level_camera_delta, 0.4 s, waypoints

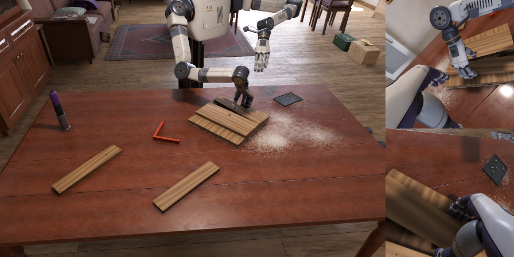R 248 804 1211, -22 97 -12, 70 24 67, 67, tips 15 5 124, 21 87 126, 4 87 126, -12 88 121, -26 86 110. L 353 646 1377, -4 100 -9, 19 10 98, 96, tips 15 12 123, 21 -106 124, 4 -106 125, -13 -107 122, -28 -104 102. Base. Camera 856, 0 62 78, 100 0 0

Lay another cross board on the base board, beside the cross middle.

R490498493496490504499t500500500i500500500m500499500r500500500l499503499 L500500500 B500500500
